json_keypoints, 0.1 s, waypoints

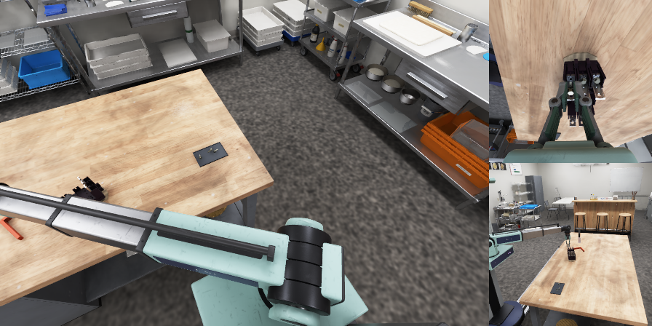R 633 640 127, 7 -19 -98, 94 35 0, 10. Base. Camera 20 138 899, 52 -25 -82, -44 -90 0
{"arm": {"points": [624.5, 663.1, 244.1, 619.2, 634.4, 126.7, 647.6, 645.0, 126.7]}, "base": [0.0, 0.0, 0.000]}

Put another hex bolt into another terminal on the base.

{"arm": {"points": [624.3, 663.0, 237.8, 623.8, 636.3, 120.4, 642.5, 643.4, 120.5]}, "base": [0.2, -0.4, 0.000]}
